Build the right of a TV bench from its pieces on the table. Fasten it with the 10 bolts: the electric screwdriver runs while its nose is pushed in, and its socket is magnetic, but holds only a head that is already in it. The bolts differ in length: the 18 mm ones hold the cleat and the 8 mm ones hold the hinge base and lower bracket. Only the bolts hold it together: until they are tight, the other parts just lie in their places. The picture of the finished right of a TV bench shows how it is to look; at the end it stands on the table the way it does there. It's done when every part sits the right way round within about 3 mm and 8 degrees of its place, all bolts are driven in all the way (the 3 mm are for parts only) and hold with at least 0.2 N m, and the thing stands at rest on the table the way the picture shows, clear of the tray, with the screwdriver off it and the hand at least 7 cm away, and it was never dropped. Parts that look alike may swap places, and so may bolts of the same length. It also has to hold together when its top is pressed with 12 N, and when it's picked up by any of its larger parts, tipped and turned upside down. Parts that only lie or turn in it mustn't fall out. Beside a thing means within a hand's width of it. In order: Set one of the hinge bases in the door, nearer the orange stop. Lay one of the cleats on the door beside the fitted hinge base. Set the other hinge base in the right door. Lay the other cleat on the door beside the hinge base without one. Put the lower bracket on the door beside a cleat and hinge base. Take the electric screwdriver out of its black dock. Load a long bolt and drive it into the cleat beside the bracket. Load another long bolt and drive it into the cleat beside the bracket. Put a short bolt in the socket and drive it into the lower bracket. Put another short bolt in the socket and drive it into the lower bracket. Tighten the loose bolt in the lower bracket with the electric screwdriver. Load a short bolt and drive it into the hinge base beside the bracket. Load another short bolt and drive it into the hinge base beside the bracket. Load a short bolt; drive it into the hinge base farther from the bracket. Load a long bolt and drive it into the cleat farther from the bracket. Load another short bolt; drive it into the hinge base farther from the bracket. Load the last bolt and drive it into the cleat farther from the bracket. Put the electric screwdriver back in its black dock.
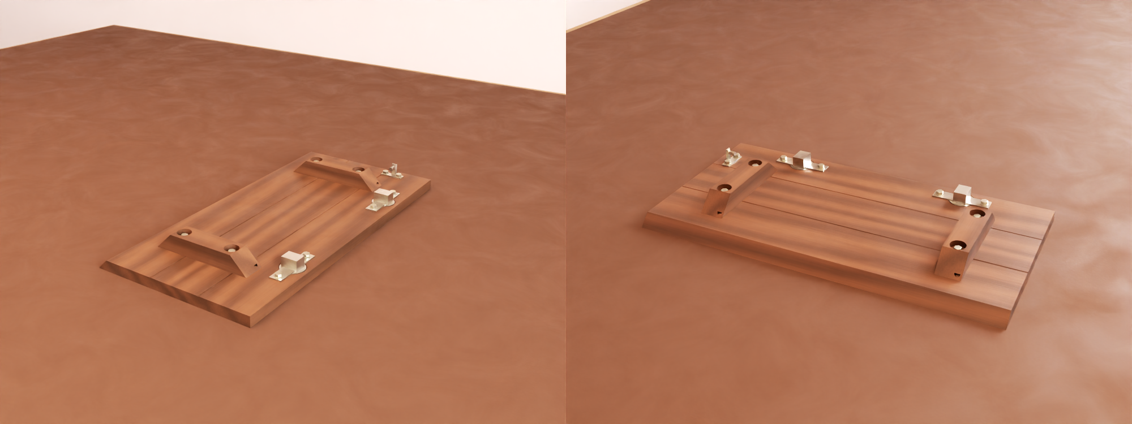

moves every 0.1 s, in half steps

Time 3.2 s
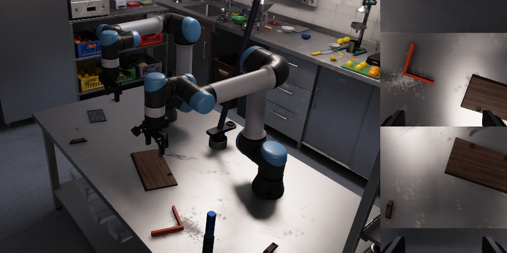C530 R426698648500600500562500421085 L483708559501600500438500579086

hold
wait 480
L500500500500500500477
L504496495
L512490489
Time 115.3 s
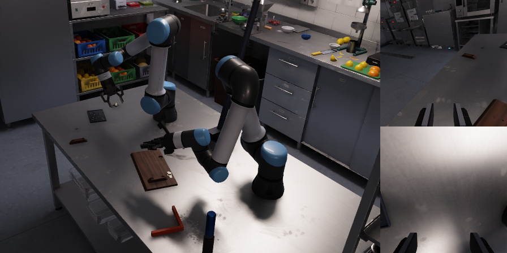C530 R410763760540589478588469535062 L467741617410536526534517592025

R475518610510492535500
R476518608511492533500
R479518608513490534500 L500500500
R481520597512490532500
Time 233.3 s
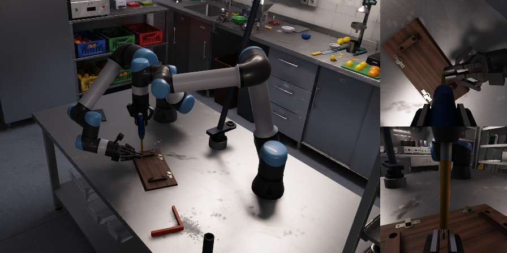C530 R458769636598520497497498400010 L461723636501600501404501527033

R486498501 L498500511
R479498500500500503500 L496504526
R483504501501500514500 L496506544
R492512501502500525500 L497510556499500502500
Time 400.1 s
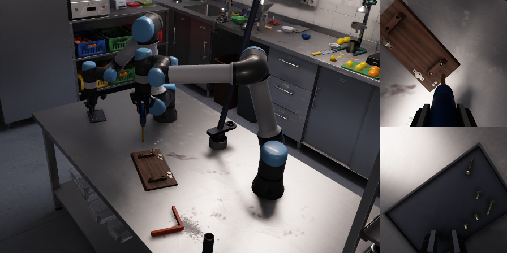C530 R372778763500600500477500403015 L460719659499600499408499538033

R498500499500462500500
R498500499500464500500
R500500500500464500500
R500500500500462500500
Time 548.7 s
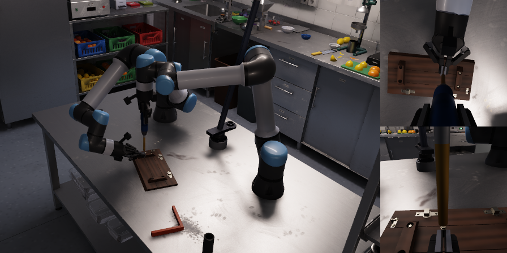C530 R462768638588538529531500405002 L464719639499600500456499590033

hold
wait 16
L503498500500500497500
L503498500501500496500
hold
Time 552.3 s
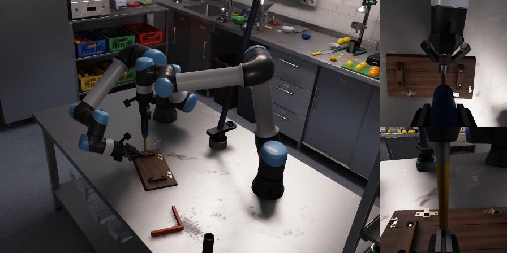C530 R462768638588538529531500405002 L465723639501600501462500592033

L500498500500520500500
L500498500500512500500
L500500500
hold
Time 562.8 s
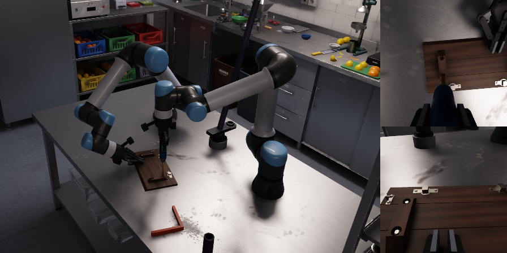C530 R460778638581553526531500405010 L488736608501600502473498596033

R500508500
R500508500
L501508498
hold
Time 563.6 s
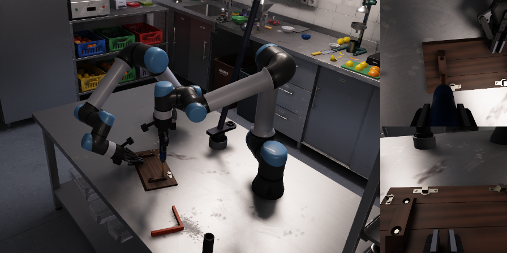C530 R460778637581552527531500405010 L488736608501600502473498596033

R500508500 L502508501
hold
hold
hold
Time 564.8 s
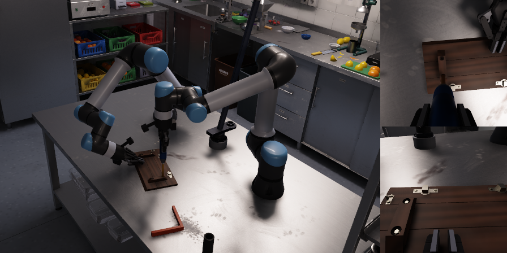C530 R460778637581552527531500405010 L488736608501600502473498596033

L500508500
hold
hold
hold
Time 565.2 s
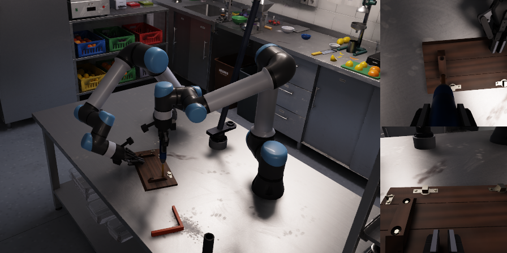C530 R460778637581552527531500405010 L488736608501600502473498596033

hold
hold
hold
hold
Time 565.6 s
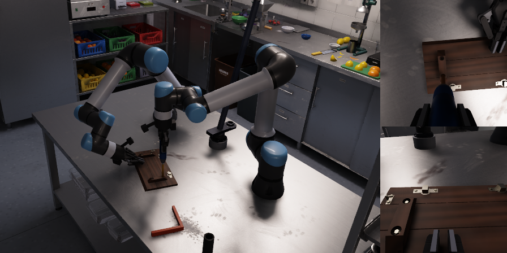C530 R460778637581552527531500405010 L488736608501600502473498596033

L500508500
hold
hold
L503508500
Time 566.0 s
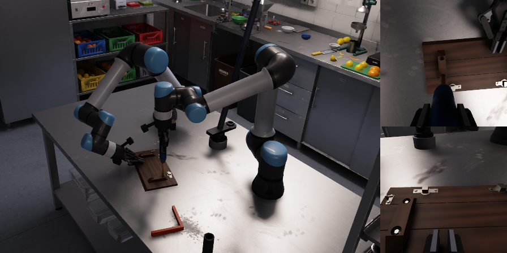C530 R460778637581552527531500405010 L488737608501600502473498596033

hold
hold
L500508500
hold
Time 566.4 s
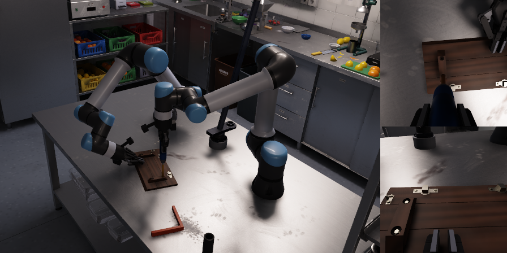C530 R460778637581552527531500405010 L488737608501600502473498596033

hold
hold
L500510500
hold
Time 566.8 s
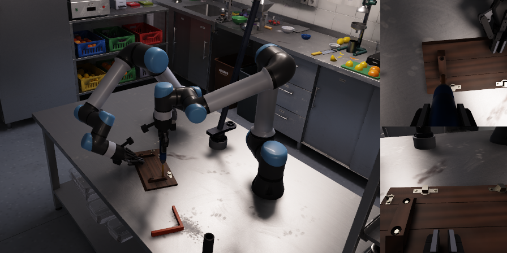C530 R460778637581552527531500405010 L488737608501600502473498596033

L501508498
hold
hold
hold
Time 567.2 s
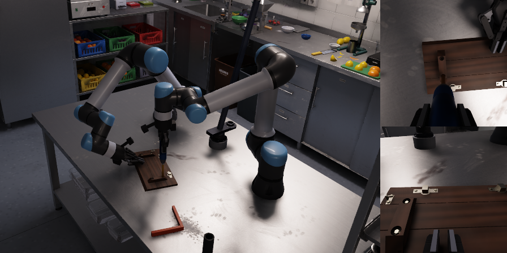C530 R460778637581552527531500405010 L488737608501600503473498596033

hold
L502508501
hold
hold
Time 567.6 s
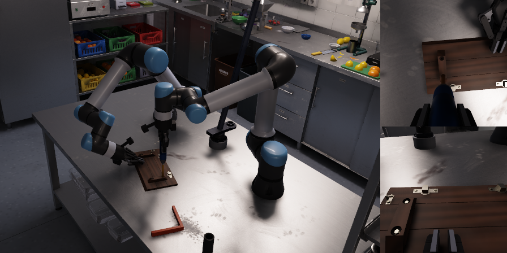C530 R460778637581552527531500405010 L488737608501600502473498596033

hold
L500508500
hold
hold
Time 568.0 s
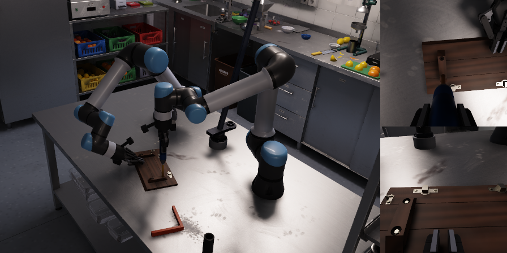C530 R460778637581552527531500405010 L488737608501600502473498596033

L501508498
hold
hold
L502508501
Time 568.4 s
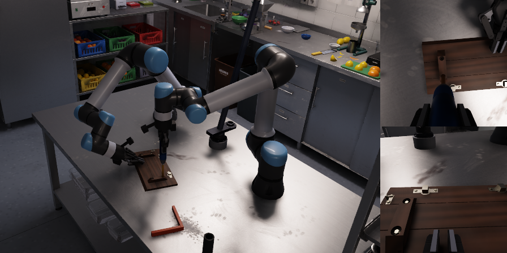C530 R460778637581552527531500405010 L488737608501600502473498596033

hold
hold
L501510498
hold
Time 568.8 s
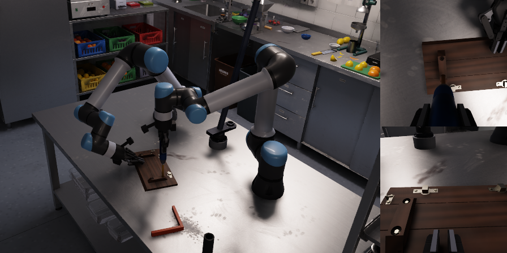C530 R460778637581552527531500405010 L488737608501600502473498596033

L500508500
hold
hold
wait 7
L501500498
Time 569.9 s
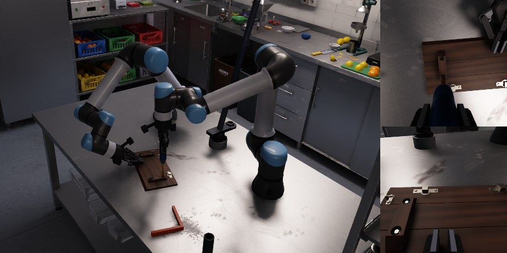C530 R460778637581552527531500405010 L488737608501600502473498596033

L501494498
L500490500
L500488500
L498478499
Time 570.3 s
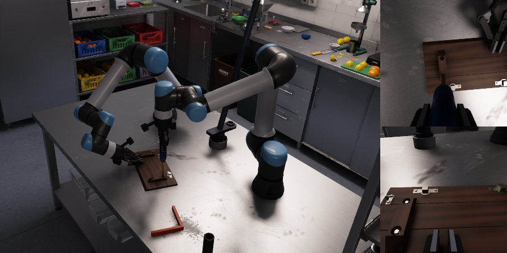C530 R460778637581552527531500405010 L488735608501600502473498596033

L498474499
L496476499
L496482499
L497488500
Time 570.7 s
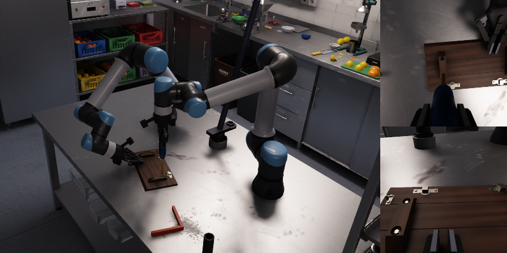C530 R460778637581552527531500405010 L488731607501600502473498596033

hold
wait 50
R500506500
R500496500 L498496506
R499482502 L494494516
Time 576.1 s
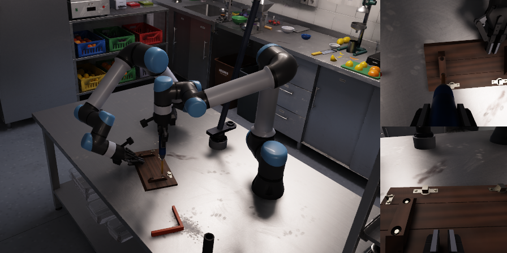C530 R460778638581552527531500405010 L487730608501600502473498596033

R489474519502502507500 L488490532
R471474543504504514500 L484484547
R455484564504508520500 L477476564499500502500
R446494578505510522503 L473472577
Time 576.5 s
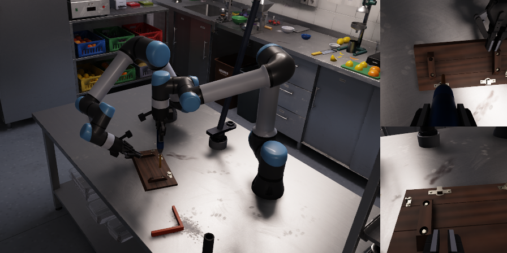C530 R454773646577559525528505404010 L484727618500600501473499596033

R441498584506510524503 L473472584500500503500
R441500584506510526503 L473472584500500503500
R439500587505510528496 L473474577
R439498587506510526500 L477480564
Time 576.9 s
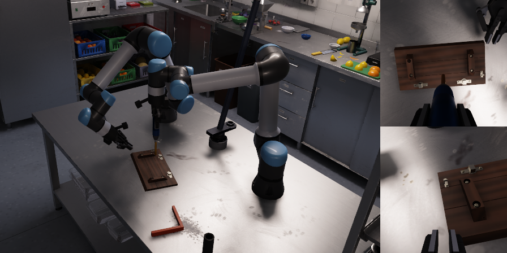C530 R441773664567571521518512402007 L478721636499600500473500596033

R439498587505512525500 L482486545500500503500
R440498586505512525500 L491490526
R439498587503512527500 L497494513
R440498586503512527500
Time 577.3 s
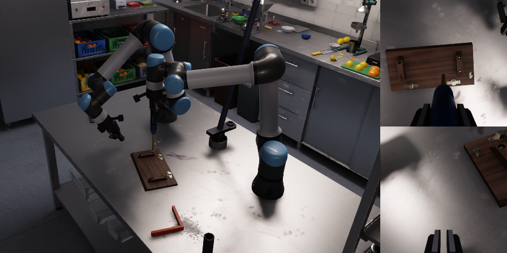C530 R429773681557581517507517402007 L475719643498600500473500596033

R439498587503514527500
R440498586503514524500 L498498499
R440498583503514524500
R438498584502514525500
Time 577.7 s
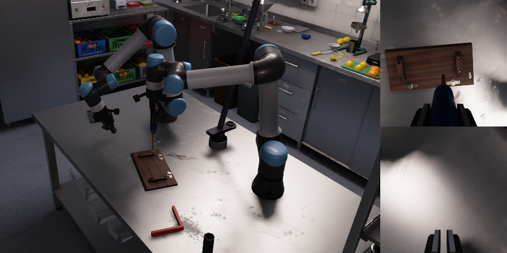C530 R414772702541590512490518402007 L475720643498600500473499596033

R440498586500514524500
R440498588500514524500
R442498587500516524500
R440498586500516524500
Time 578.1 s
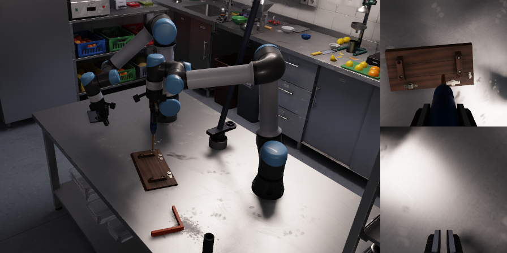C530 R403772718528596508478515404007 L475720643498600500473499596033

R438498584499516523500
R437500583498516524500
R437500583498516524500
R438500584496516523500
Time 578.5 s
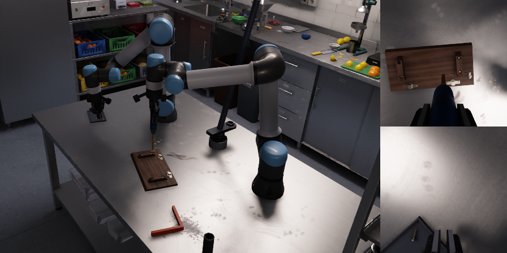C530 R387772739510599503462506408007 L475719643498600500473499596033

R450510571497512519500
R464522548498508514500
R479526524
R493522508500502503500
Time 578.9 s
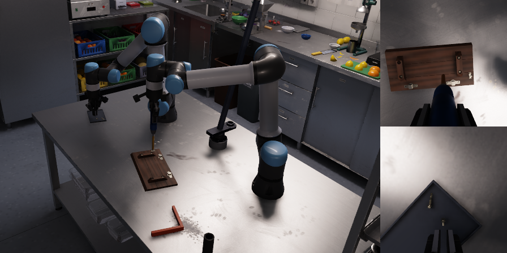C530 R379775750501600500455500411007 L475719643498600500473499596033

R499514502
R500506500
hold
hold
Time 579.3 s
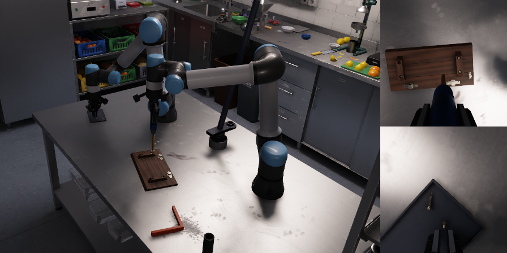C530 R379777750500600500455500411007 L475720643498600500473499596033

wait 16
R500502500
R500504500
R500506500
R500506500
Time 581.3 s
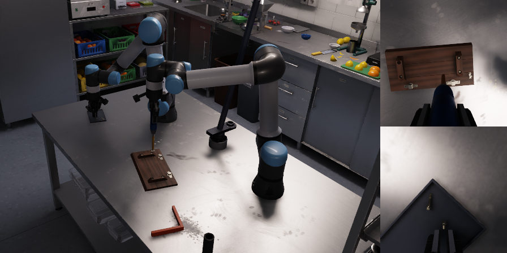C530 R379778750500600500455500411007 L475720643498600500473499596033

R500506500
R500504500
R500504500
R500506500
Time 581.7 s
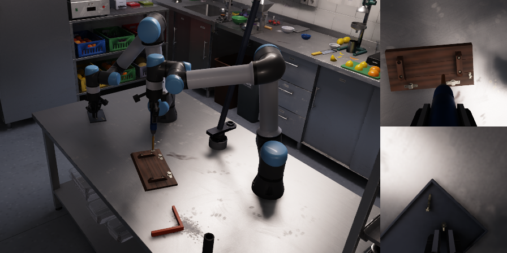C530 R379779750500600500455500411007 L475719643498600500473499596033

R500506500
hold
R500502500
R500504500
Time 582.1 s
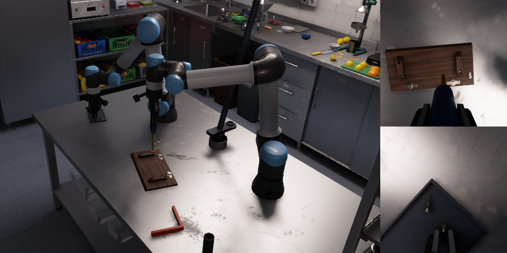C530 R379780750500600500455500411007 L475719643498600500473499596033

hold
R500502500
R500502500
R500504500
R500500500
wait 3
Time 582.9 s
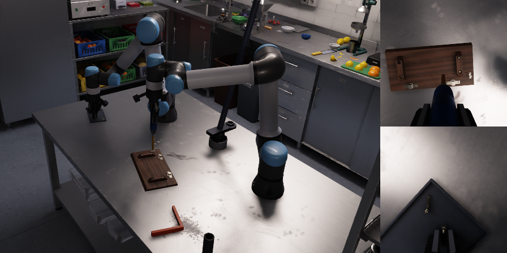C530 R379780750500600500455500411007 L475720643498600500473499596033

hold
hold
hold
hold
R500500500500500500495
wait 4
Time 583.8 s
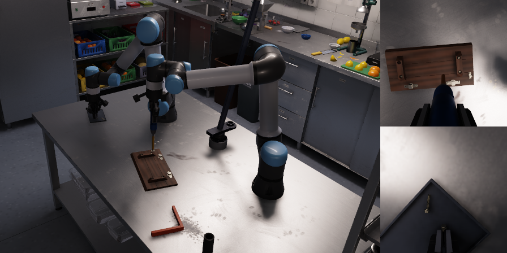C530 R379780750500600500455500411002 L475719643498600500473499596033

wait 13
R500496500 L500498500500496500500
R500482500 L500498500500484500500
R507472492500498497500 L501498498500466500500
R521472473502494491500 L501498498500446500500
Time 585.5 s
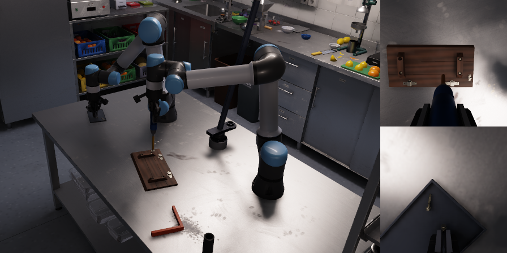C530 R380777750501600500455500410002 L475719643498600500461499592033

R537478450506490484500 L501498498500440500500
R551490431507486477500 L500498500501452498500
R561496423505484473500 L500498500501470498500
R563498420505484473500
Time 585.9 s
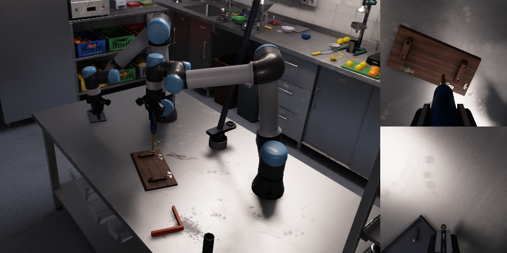C530 R389774738513599505463509407002 L475719643499600499432500573033

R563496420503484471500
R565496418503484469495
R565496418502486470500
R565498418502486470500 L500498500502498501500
